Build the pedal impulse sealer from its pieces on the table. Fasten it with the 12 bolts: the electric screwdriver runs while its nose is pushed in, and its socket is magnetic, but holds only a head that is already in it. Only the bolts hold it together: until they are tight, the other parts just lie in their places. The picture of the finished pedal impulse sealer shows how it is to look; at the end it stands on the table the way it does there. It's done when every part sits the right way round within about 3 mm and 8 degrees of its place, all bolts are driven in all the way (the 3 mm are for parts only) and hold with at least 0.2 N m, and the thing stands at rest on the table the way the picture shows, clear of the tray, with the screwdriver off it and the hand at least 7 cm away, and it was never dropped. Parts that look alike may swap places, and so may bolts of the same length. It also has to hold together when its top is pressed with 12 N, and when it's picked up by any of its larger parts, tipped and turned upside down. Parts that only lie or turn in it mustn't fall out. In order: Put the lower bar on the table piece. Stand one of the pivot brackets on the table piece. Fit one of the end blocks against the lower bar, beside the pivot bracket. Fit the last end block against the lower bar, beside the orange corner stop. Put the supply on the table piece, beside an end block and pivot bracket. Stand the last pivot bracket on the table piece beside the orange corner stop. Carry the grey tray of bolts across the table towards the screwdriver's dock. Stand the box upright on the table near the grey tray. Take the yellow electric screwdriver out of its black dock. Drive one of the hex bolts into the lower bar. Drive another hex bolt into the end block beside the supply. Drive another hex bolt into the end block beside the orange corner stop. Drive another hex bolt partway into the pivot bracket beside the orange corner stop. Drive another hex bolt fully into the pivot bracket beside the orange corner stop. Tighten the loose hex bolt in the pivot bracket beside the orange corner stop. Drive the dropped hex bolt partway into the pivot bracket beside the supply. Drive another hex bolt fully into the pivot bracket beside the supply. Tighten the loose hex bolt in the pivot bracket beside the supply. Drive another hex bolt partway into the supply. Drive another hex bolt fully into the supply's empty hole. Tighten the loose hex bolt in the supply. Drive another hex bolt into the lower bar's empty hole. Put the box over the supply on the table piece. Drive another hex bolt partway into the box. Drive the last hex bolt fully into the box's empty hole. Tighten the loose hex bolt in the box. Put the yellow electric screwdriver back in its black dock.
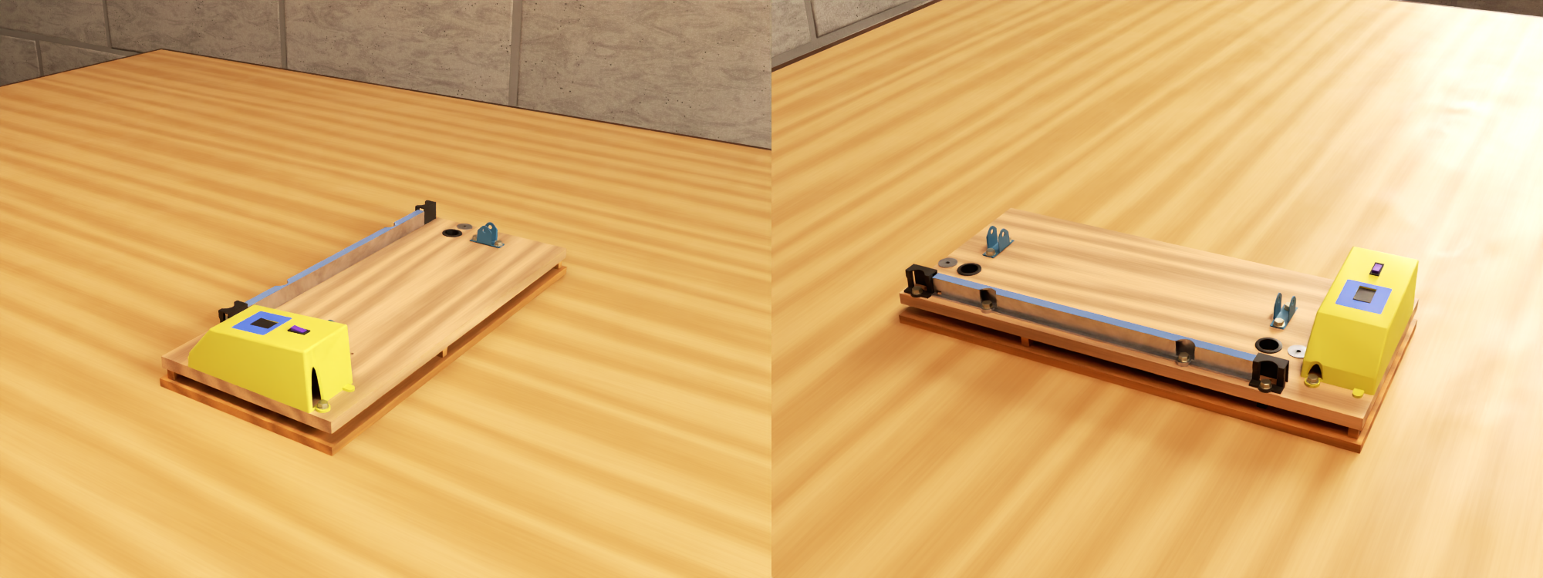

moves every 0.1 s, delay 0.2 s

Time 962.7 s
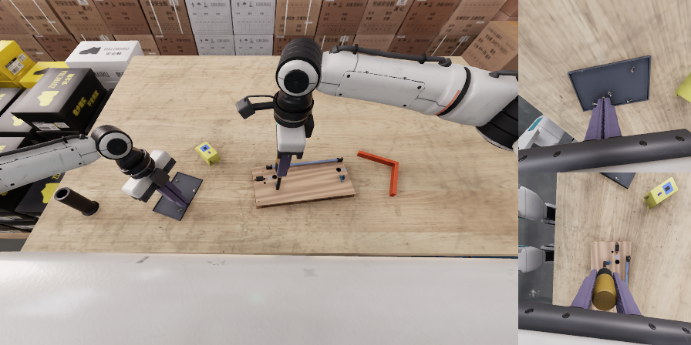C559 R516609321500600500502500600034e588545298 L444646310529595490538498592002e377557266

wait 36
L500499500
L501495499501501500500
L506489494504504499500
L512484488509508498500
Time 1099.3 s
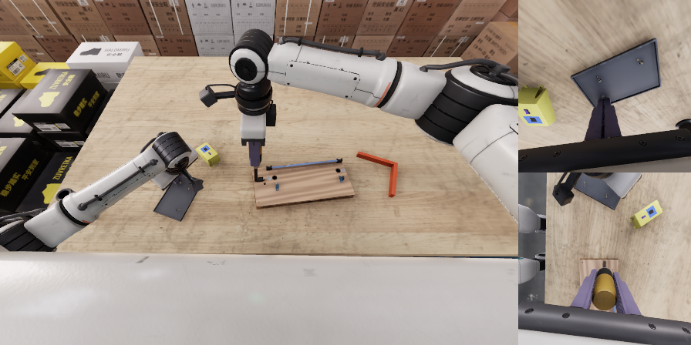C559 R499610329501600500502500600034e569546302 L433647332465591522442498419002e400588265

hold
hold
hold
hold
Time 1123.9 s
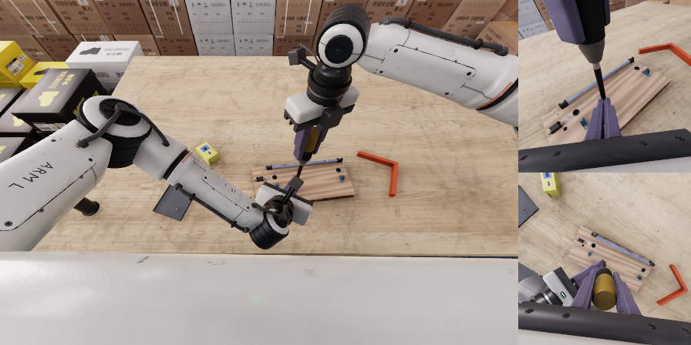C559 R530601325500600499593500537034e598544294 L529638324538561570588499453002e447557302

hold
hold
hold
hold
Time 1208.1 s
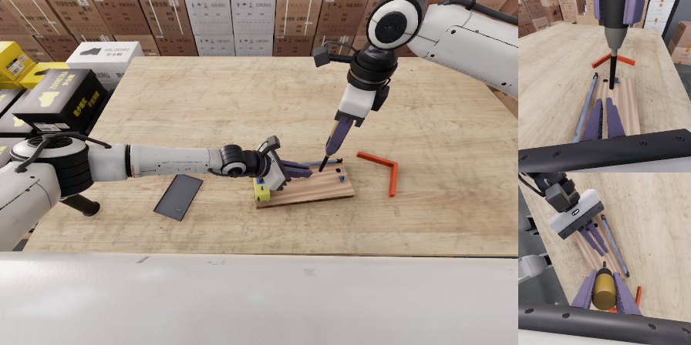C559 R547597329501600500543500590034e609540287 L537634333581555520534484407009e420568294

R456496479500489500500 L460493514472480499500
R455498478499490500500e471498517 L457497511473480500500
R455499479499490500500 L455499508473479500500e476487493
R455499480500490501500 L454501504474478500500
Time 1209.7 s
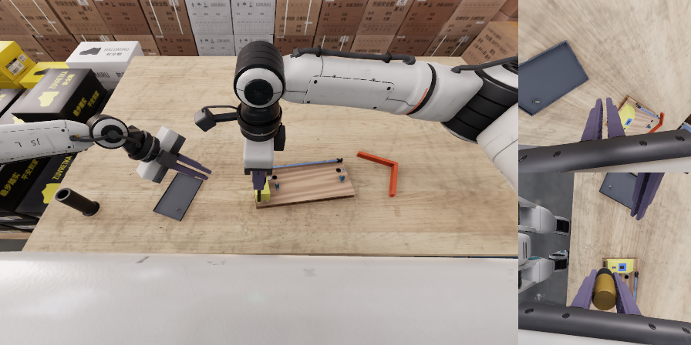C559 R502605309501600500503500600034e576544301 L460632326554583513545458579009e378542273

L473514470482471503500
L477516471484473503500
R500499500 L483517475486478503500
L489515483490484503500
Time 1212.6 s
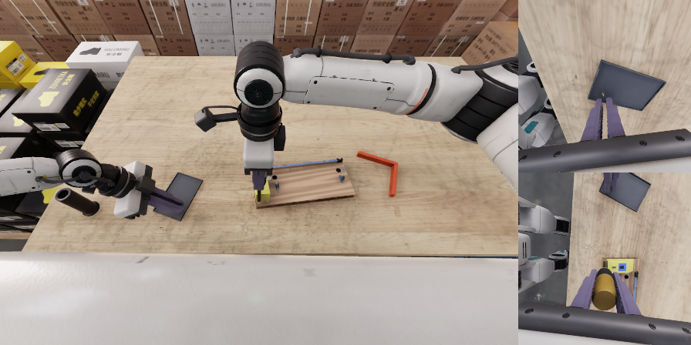C559 R502605309501600500503500600034e576544301 L442643306540591508485498599009e370541259

hold
hold
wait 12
R500501501 L500502500
R500503502 L500504500
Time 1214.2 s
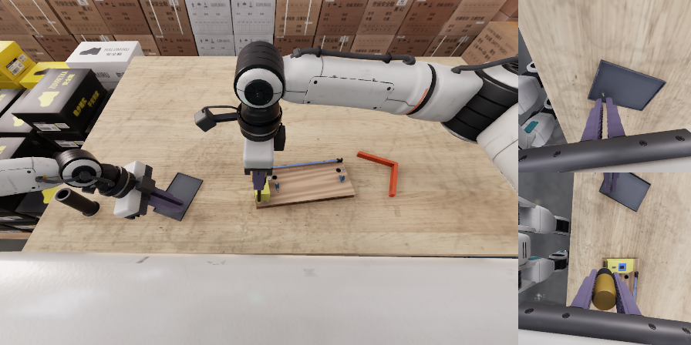C559 R502605309501600500503500600034e576544301 L442643306540591508485498599009e370541259

R499504501 L501507499
R499504501 L501508499
R500503501 L500506499
R500502500 L500503500
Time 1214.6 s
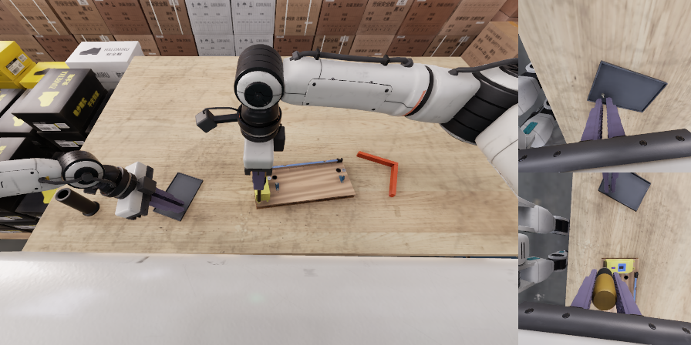C559 R502606310501600500503500600034e576545301 L443645306540591508485498599009e370541260

R500502500
R500502500 L500501500
hold
hold
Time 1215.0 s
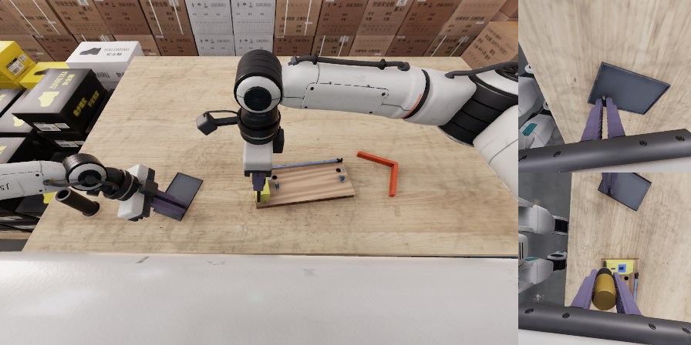C559 R501608310500600500503500600034e576546301 L443646306540591508485498599009e371542260

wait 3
L500501500499500500497
R501500500
R501501500
R500501501
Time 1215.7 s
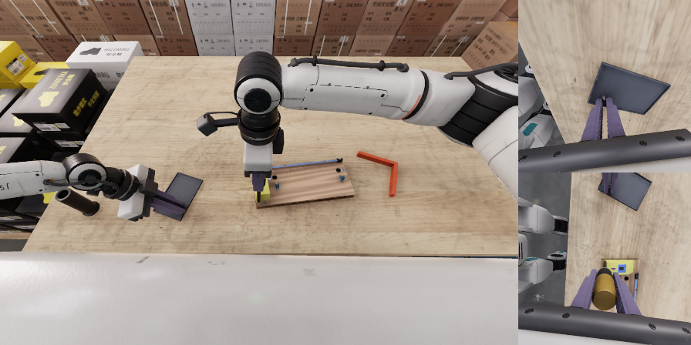C559 R501608310501600500503500600034e576546301 L443646306540591508485498599009e371542261

R499500502 L500501499500500500497
R499500501
R498500499
R499500498 L500501500500500500504
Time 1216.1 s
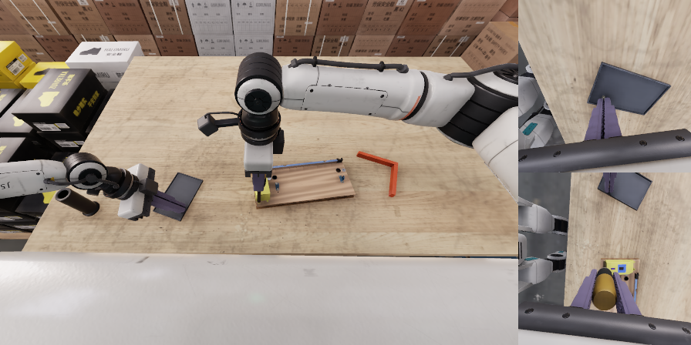C559 R502609310501600499503501600034e576546301 L443646306540591508485498599002e371542261

R500500498
R502500499
R502500501
hold
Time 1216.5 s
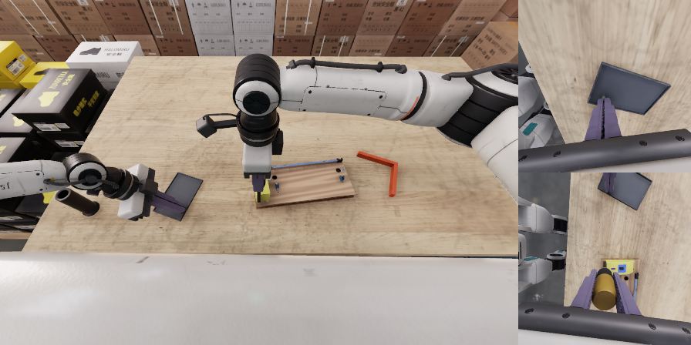C559 R501609310501600500503499600034e576546301 L443646306540591508485498599002e371542261

R499500502
R499500501
R499500499
hold
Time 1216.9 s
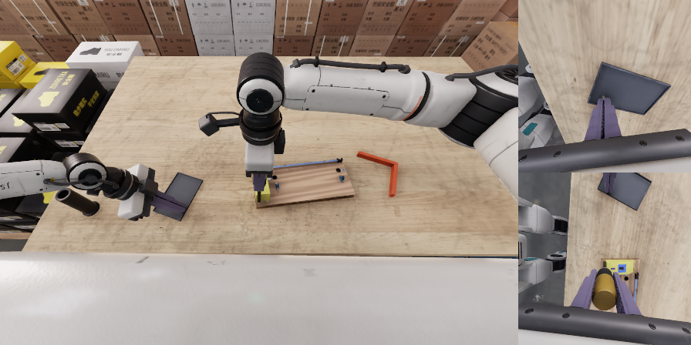C559 R502609310500600499503501600034e576546301 L443646306540591508485498599002e371542261

hold
hold
hold
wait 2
R500502500
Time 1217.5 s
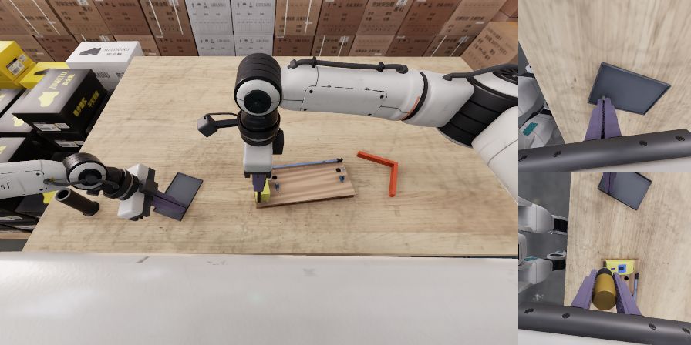C559 R502609310501600500503500600034e576546301 L443646306540591508485498599002e371542261

R500504500
R500505500
hold
R500504500
hold
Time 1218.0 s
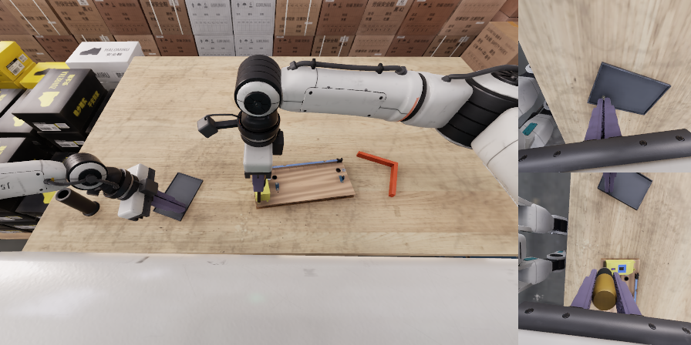C559 R501609310501600500503500600034e576547301 L443646306540591508485498599002e371542261

hold
hold
R500504500
hold
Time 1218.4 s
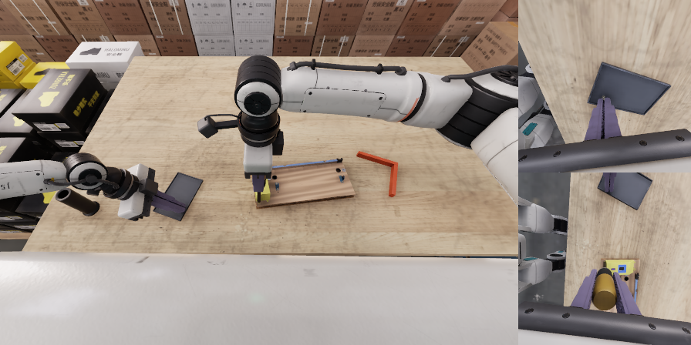C559 R502610310501600500503500600034e576547301 L443646306540591508485498599002e371542261

hold
hold
R500501500
R500499500
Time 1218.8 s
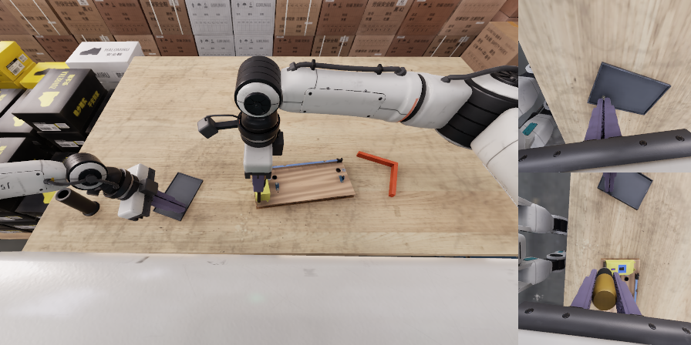C559 R502610310501600500503500600034e576547301 L443646306540591508485498599002e371542261

R500499500
hold
hold
hold
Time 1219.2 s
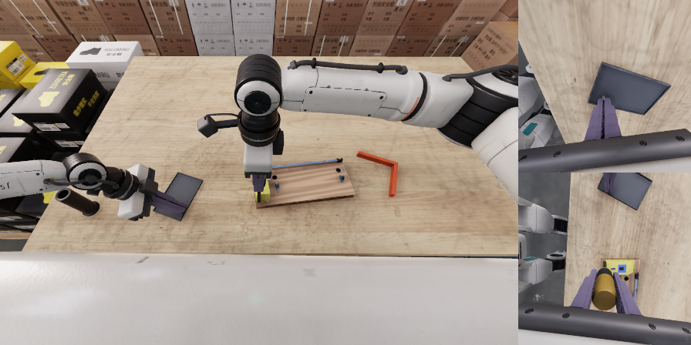C559 R502609310501600500503500600034e576547301 L443646306540591508485498599002e371542261

hold
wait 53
L500499500e501496502
L500496501501502500500
L504491506503507500500
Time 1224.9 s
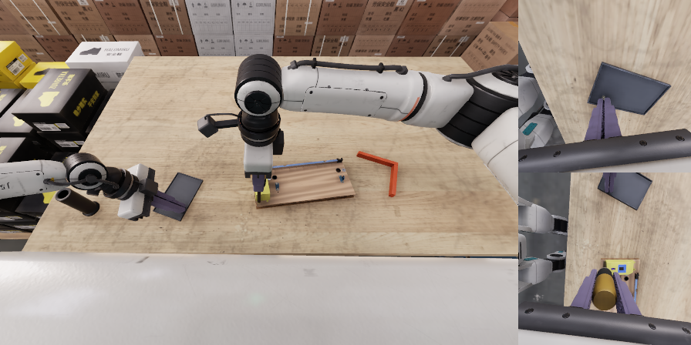C559 R502609310501600500503500600034e576547301 L443646306540591508485498599002e371542261

L507487512505513499500
L511483519508522498500
L515482524510528497500
L519483527512531497500
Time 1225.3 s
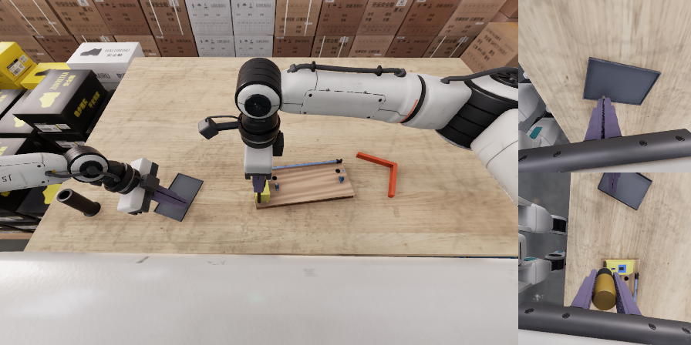C559 R502610310501600500503500600034e576547301 L445643310542590507500492600002e371542262

L522485529514532496500
L526490528515532495500
L530495527515532495500
L532497527516531495500
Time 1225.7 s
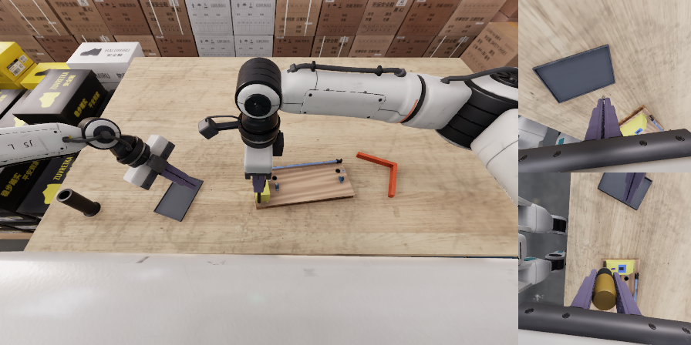C559 R502610310501600500503500600034e576547301 L454636322549587502545473585002e376543271

R500500500 L534498525516531495500
L536499523517530494500
L538500521517530493500
L539499519518530493500
